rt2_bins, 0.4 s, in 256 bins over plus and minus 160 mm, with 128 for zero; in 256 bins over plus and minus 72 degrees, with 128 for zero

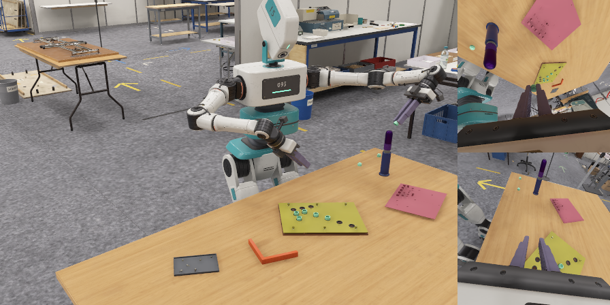R 516 -119 184, 0 72 -69, 99 12 12, 27. L 551 336 302, -1 -72 -70, 98 -15 15, 14. Base. Camera 1887 -1103 925, -83 40 -38, 44 90 -2

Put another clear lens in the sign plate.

0 109 145 159 152 133 125 184 109 53 148 103 134 131 255 128 128 128
